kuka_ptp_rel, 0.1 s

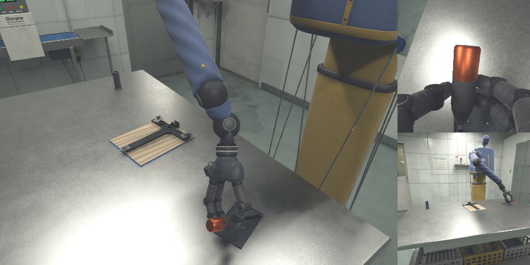R joints 75 15 -125 92 -15 -26 -124, 724 172 72, 33 48 -81, 20 -88 -44, 28, tips 0 -26 176, 15 24 178, -15 24 178. Torso joints 942. Base. Camera 1064 524 669, -48 -69 -54, -82 57 0

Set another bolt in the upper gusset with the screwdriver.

PTP_REL {A1 -0.98, A2 1.25, A3 -0.20, A4 -0.55, A5 4.16, A6 3.09, A7 -2.87}
GRIP(12.6)
